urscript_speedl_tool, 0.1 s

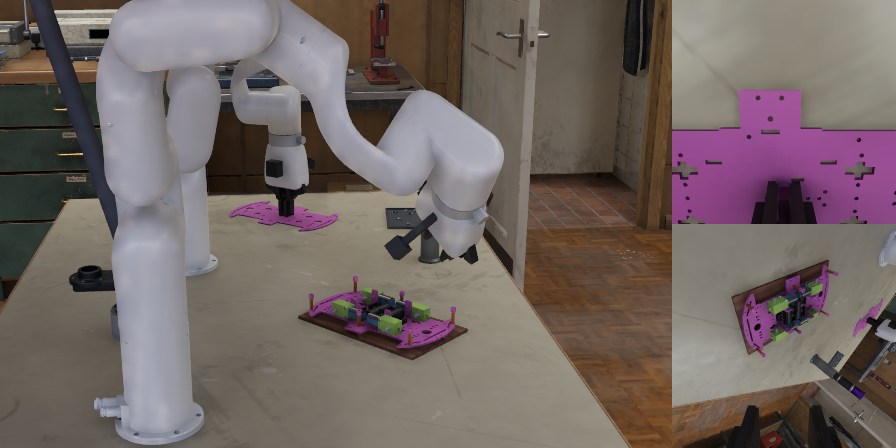R 157 475 1420, -5 66 75, -55 -64 53, 34. L -120 681 2289, 0 100 0, 84 0 -55, 7. Camera 709, 0 30 95, 100 0 0

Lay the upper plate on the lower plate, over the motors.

speedl(in_tool([0.000, 0.000, 0.000, 0.00, 0.00, 0.00]), a=5) # right
rq_move(157) # right
speedl(in_tool([0.000, -0.001, -0.039, 0.00, 0.00, 0.00]), a=5) # left
rq_move(254) # left
